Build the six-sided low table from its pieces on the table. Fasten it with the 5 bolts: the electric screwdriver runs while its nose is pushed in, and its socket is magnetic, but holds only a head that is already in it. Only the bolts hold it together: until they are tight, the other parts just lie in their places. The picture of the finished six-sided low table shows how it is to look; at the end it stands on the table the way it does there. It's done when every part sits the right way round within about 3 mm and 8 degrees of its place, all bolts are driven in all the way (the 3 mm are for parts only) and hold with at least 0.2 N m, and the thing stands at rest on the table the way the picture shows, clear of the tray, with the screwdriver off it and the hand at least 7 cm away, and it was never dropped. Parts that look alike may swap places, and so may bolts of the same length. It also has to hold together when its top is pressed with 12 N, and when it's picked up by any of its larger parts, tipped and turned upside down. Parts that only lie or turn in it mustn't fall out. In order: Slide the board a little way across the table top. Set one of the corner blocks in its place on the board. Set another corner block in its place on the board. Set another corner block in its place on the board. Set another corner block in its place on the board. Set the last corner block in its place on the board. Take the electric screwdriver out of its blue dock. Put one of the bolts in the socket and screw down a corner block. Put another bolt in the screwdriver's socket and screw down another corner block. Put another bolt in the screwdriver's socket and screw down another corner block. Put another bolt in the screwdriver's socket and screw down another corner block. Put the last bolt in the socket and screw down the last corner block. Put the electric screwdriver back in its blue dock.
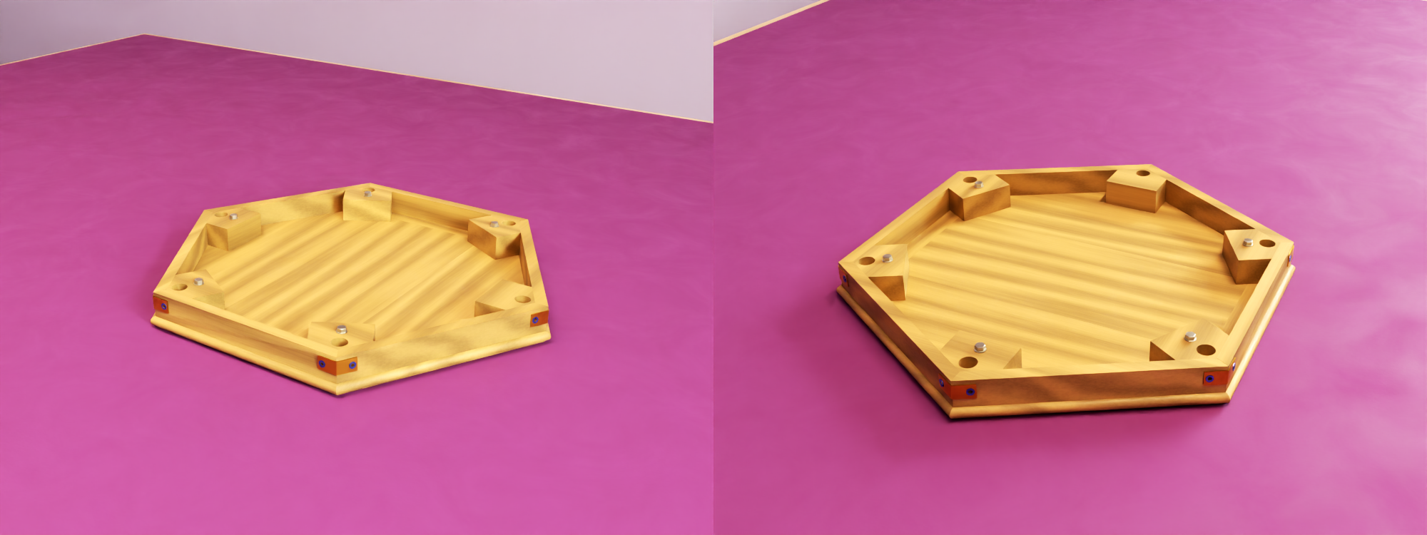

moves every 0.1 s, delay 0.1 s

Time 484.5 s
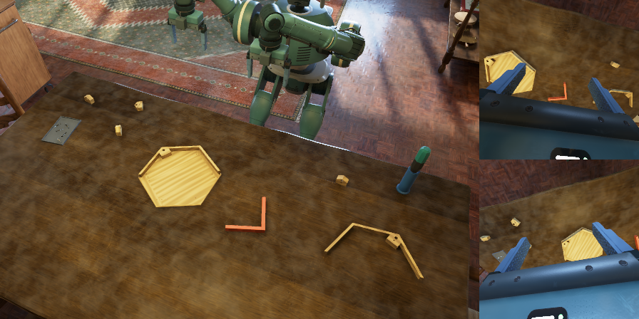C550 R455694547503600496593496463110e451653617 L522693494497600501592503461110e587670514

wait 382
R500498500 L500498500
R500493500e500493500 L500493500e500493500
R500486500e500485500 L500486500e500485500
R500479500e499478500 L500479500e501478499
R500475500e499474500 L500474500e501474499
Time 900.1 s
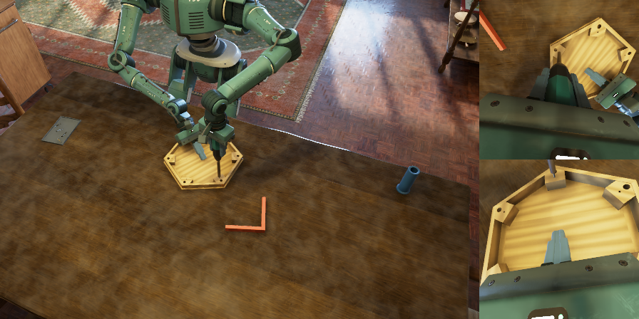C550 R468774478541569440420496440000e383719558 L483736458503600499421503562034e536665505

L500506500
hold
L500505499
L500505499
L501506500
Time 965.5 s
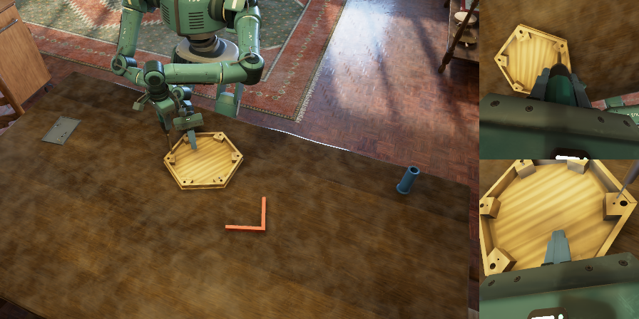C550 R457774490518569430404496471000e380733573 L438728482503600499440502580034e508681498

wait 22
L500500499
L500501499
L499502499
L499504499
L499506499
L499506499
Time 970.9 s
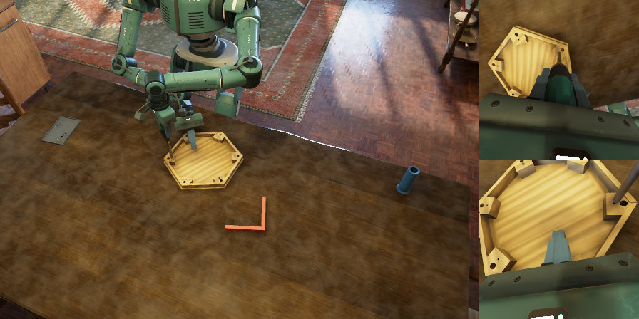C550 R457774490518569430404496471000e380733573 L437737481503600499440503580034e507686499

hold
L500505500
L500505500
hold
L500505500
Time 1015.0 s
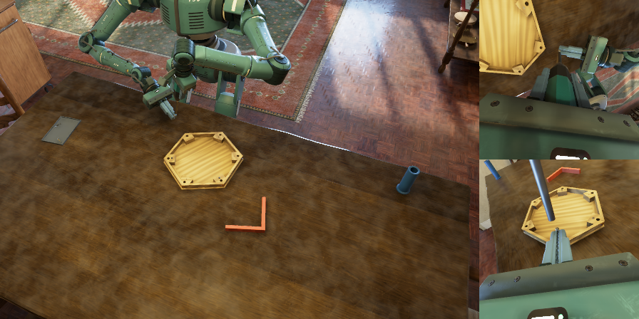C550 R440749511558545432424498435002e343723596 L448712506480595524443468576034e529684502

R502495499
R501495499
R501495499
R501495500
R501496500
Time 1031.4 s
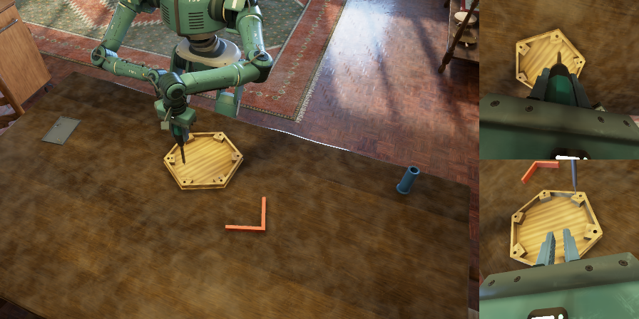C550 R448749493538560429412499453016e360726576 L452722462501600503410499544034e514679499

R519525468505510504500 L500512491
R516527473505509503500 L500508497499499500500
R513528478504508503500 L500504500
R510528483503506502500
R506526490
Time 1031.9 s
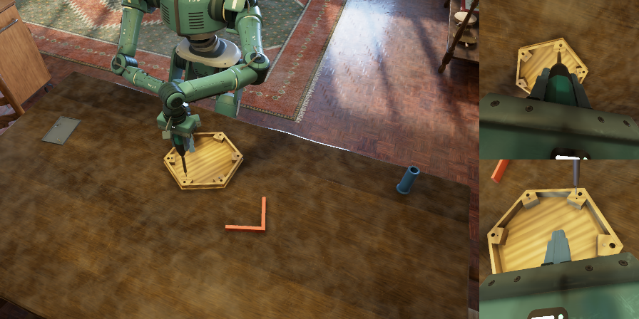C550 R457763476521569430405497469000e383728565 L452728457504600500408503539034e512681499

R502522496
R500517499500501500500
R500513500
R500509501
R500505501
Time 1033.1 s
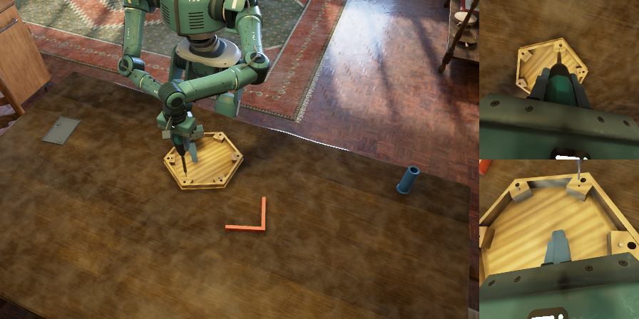C550 R459774474518569430404497472000e389729566 L452728457504600500408503539034e512681499

hold
hold
hold
hold
hold
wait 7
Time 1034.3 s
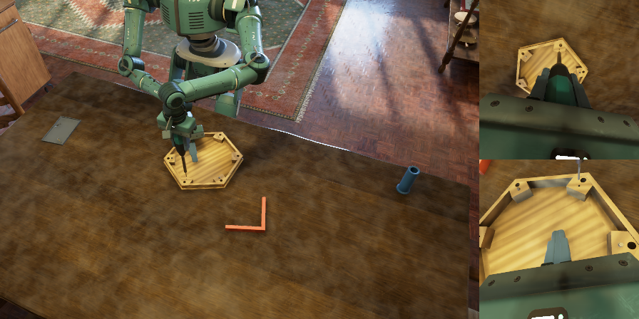C550 R459774474518569430404497472000e389729566 L452728457503600500408503539034e512681499

hold
hold
hold
hold
hold
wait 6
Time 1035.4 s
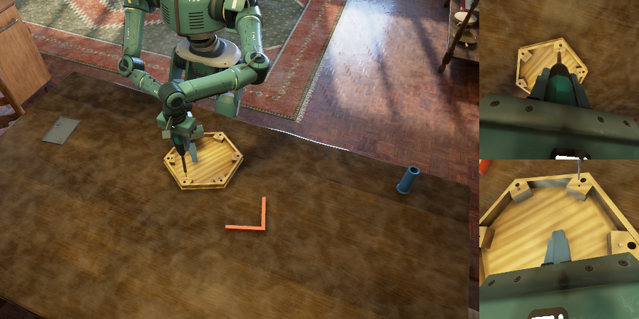C550 R459774474518569430404497472000e389729566 L452728457503600500408503539034e512681499

hold
hold
hold
hold
hold
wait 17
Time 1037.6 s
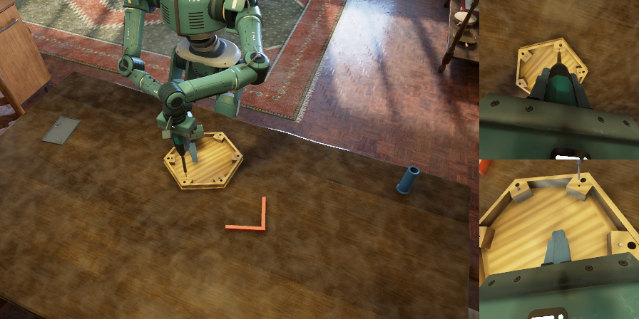C550 R459774474518569430404497472000e389729566 L452728457503600500408503539034e512681499

hold
hold
hold
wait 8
L500500499
L500501499
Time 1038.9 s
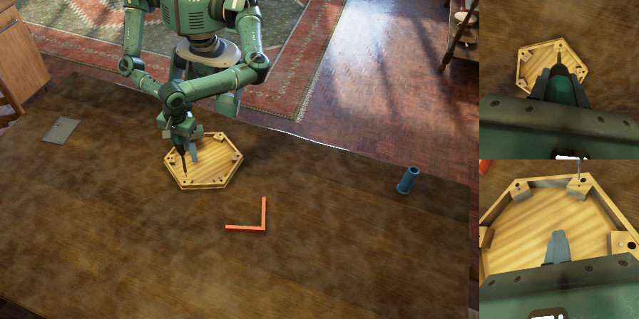C550 R459774474518569430404497472000e389729566 L452728457503600500408503539034e512681499

L500503499
L500505499
L499506499
L499505499
L500504499
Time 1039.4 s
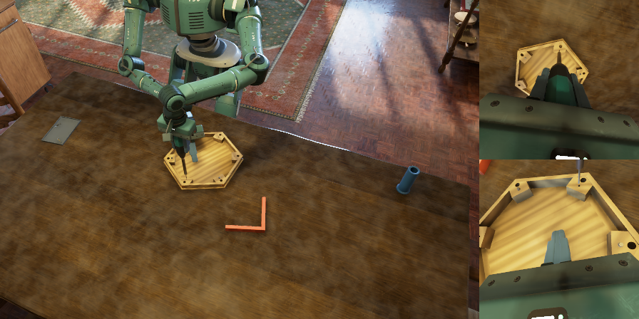C550 R459774474518569430404497472000e389729566 L452731457503600500408503539034e512682499

L500503499
L500502500
L500502500
hold
hold
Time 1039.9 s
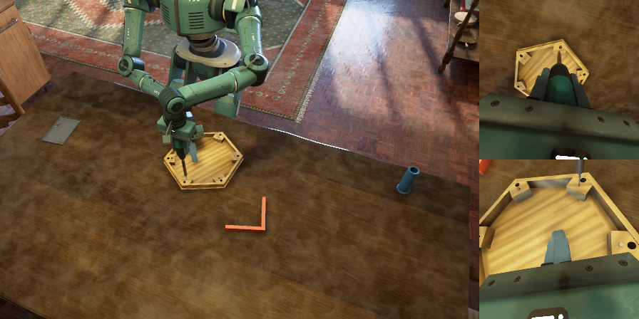C550 R459774474518569430404497472000e389729566 L452733457504600500408503539034e511683499

L500500500
hold
hold
hold
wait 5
L500502499
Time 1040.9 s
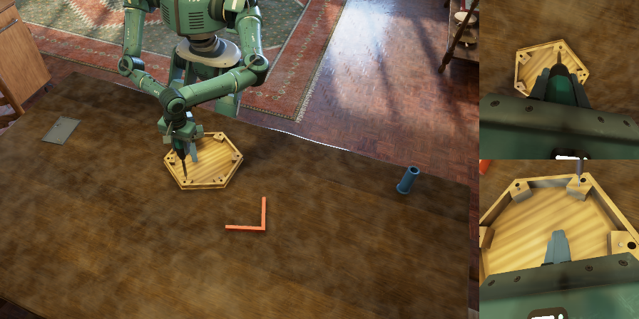C550 R459774474518569430404497472000e389729566 L452733457503600500408503539034e512683499

L499505499
L499506500
L500505500
L500505499
L500506499
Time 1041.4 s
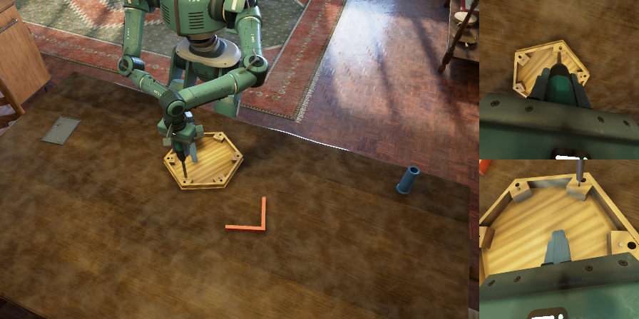C550 R459774474518569430404497472000e389729566 L452735457504600500408503539034e511684499

L500506500
L500505500
L500506500
L500506499
hold
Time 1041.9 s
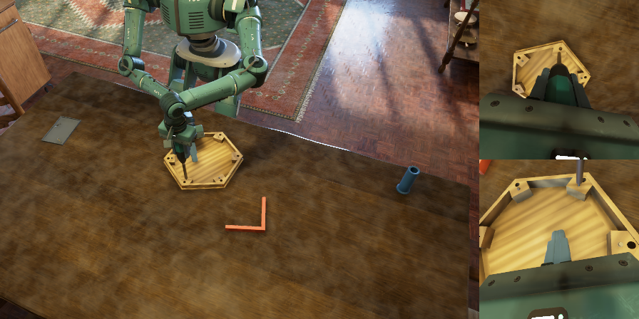C550 R459774474518569430404497472000e389729566 L452737457504600500408503539034e511685499

L500505499
L500506500
hold
hold
hold
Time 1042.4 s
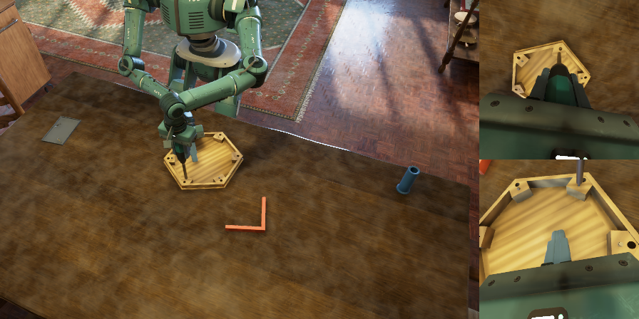C550 R459774474518569430404497472000e389729566 L452738457504600500408503539034e511685499

L500506499
hold
hold
hold
hold
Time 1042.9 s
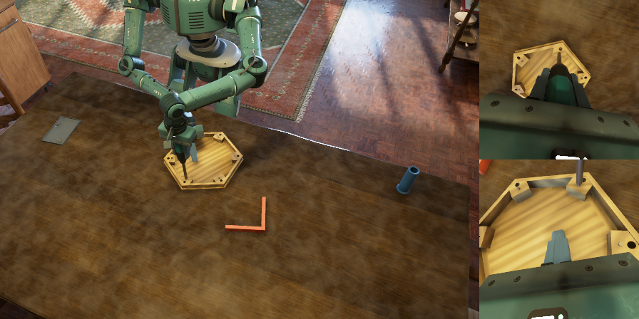C550 R459774474518569430404497472000e389729566 L452738457504600500408503539034e511685499

L500506500
hold
hold
L501506499
hold
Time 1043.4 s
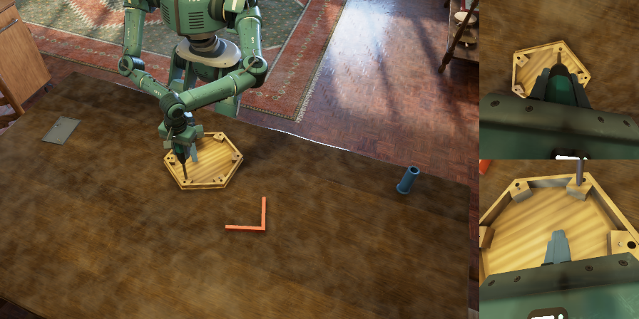C550 R459774474518569430404497472000e389729566 L452738457504600500408504539034e511685499

hold
L500506499
hold
hold
hold
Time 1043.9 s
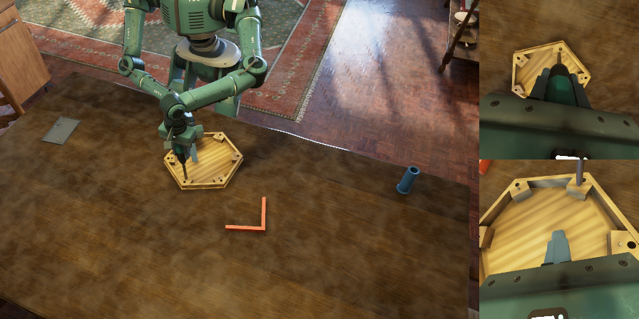C550 R459774474518569430404497472000e389729566 L452738457504600500408503539034e511685499

L500506500
hold
hold
L500506499
hold
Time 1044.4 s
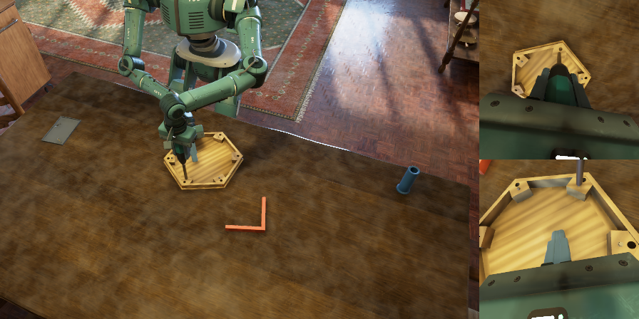C550 R459774474518569430404497472000e389729566 L452739457504600500408504539034e511686499

hold
hold
L500506500
hold
hold
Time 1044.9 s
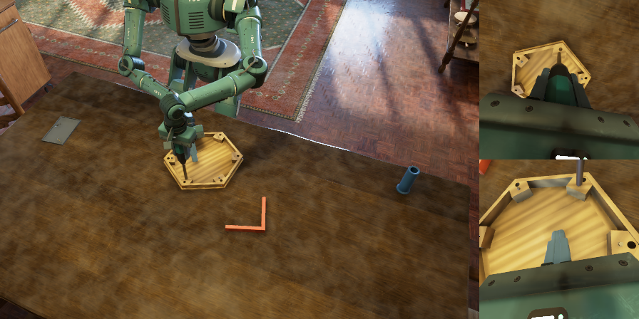C550 R459774474518569430404497472000e389729566 L452739457504600500408504539034e511686499

L501506499
hold
hold
L500506499
hold
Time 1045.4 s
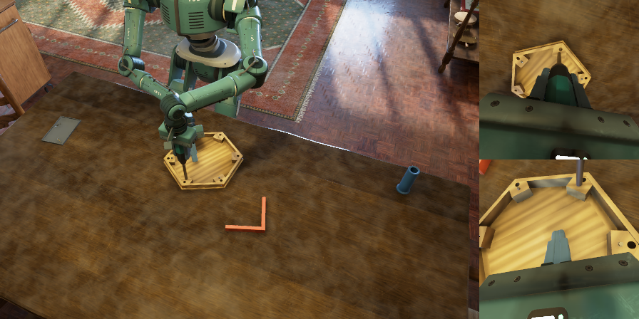C550 R459774474518569430404497472000e389729566 L452739457504600500408503539034e511686499

hold
hold
L500506500
hold
hold
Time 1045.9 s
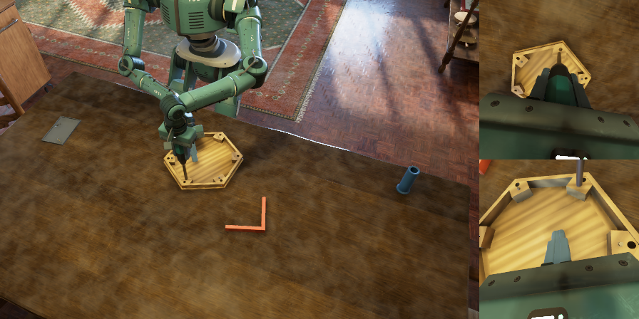C550 R459774474518569430404497472000e389729566 L452739457504600500408504539034e511686499

L500506499
hold
hold
hold
L500506499
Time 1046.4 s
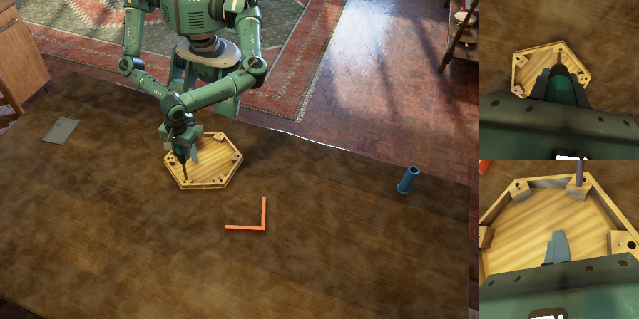C550 R459774474518569430404497472000e389729566 L452739457504600500408503539034e511686499

hold
hold
L500506500
hold
hold
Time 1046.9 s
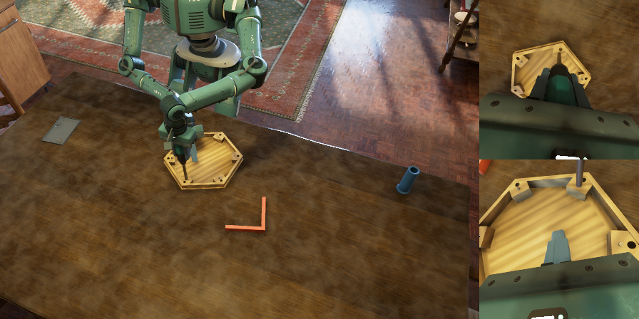C550 R459774474518569430404497472000e389729566 L452739457504600500408504539034e511686499

L500506499
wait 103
L500504499
L500502499
L500499499
L500495499
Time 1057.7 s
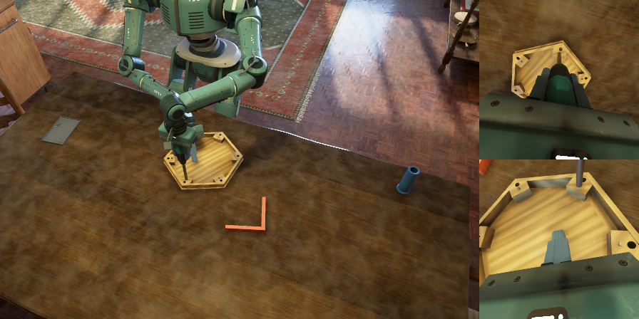C550 R459774474518569430404497472000e389729566 L452739457504600500408503539034e511686499

L500489499
R498505500 L500480499
R498504501 L500474500
R498502501 L500477500
R498497501 L500482500
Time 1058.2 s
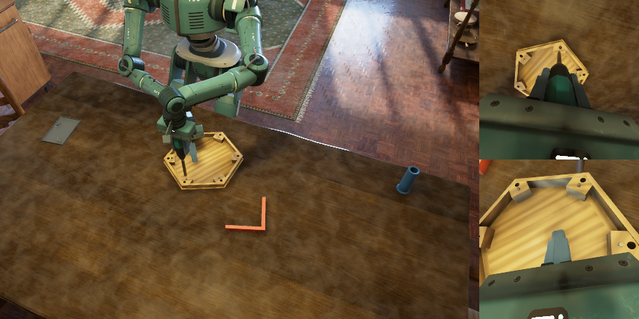C550 R459774474518569430404497472000e389729566 L452731457503600500408503539034e511683499

R499491500 L499486500
R498482500 L499490501
R496476501501502499518 L499493502
R488476502504505497500 L497493506501500501500
R481480503506508494500 L494489512
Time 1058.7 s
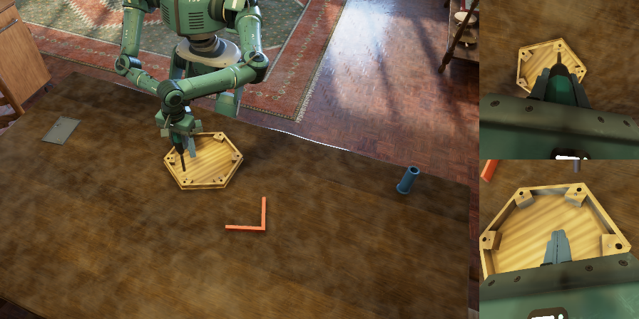C550 R457766474518570431404498474004e387728565 L451726457503600500408503539034e511680498

R469486505508512490500e482504509 L490483519502500502500
R460491508511516487500 L486479525502500503500
R452495510513520486500 L484478531503500504500
R449496510514522485500 L482479535503500505500
R446497510514524485500 L480481538503500505500
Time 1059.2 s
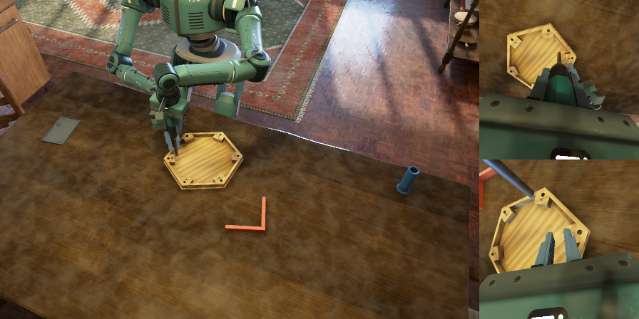C550 R437761478515579440402520502018e377729569 L445717469498600504408497539034e512678498

R445498510514525485500 L480485539504500505500
R445499511514526486500e483504516 L481490536504501505500
R446500512514526487500 L484494530503501504500
R447500511514526488500 L488496522502500503500
R445501511514527489500 L491497515
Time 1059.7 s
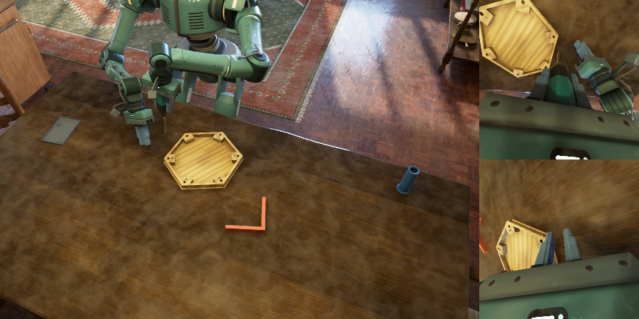C550 R410761483513588454419537546018e366731577 L436711486491599509409488539034e512679498

R445502511513527490500 L495499508501500501500
R445502511512528491500
R446502511512528492500
R446503511512529492500e492497504
R445504511512529493500
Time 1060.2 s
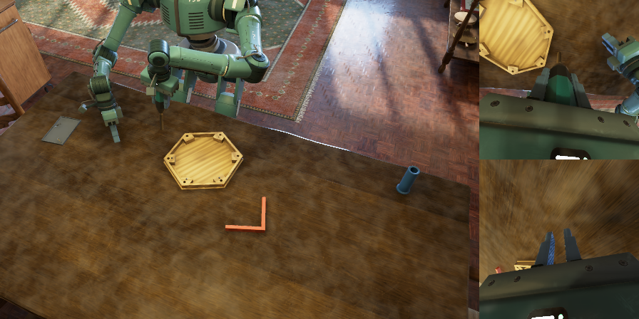C550 R378763491511595471465531588018e359729582 L434711490489599510409486539034e511679498

R446505511511528494500
R446504510511528496500
R448505510511528497500
R449506510510529498500
R448506510509529498500
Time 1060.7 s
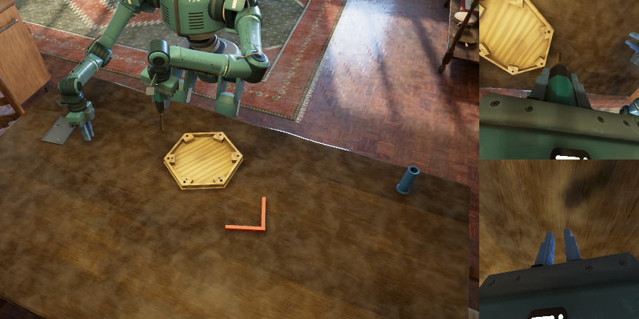C550 R350766498509599485516513598018e354725581 L434711490489599510409486539034e511679498

R448507510509528499500
R449507510509528500500
R456508509508525501500
R462510508507522501500
R472512506505516501500
